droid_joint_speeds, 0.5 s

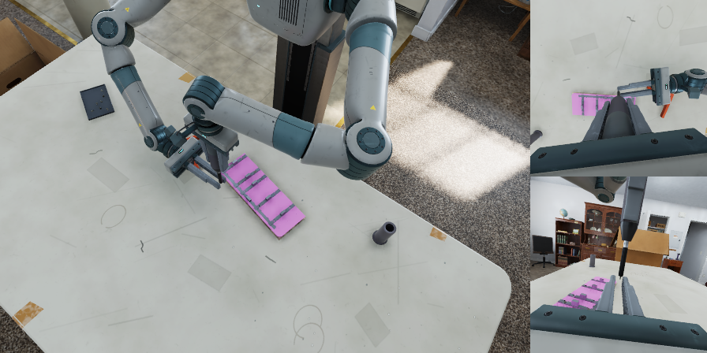R joints 68 22 -118 79 39 41 -154, 569 122 110, 0 100 -2, 100 0 0, 16. L joints 82 32 -78 108 -94 99 -106, 572 131 245, -1 0 -100, -1 -100 0, 37. Torso joints 744. Base. Camera 890 501 1056, -39 -26 -88, -60 80 3

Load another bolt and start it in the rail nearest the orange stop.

[-0.03, 0.09, 0.03, 0.01, -0.11, 0.04, 0.06, 0.88, 0.02, 0.00, 0.01, 0.00, 0.02, 0.01, 0.00, 1.00, 0.004, 0.000, 0.000, 0.000]
